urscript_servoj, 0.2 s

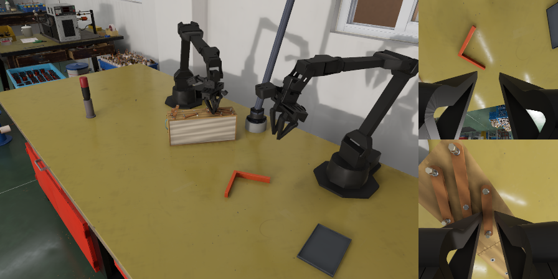R joints 69 17 83 0 78 134, 223 -54 138, 1 2 -100, 91 42 2, 17. L joints 26 -22 112 1 73 -1, 328 335 231, 25 -14 -96, 46 89 -1, 30. Camera 1002 781 664, -58 -64 -50, -74 67 1
servoj([1.1976, 0.3044, 1.4498, -0.0019, 1.3636, 2.3348]) # right
rq_move(189) # right
servoj([0.4598, -0.3857, 1.9632, 0.0123, 1.2764, -0.0257]) # left
rq_move(139) # left

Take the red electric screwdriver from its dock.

servoj([1.1976, 0.3041, 1.4416, -0.0018, 1.3779, 2.3348]) # right
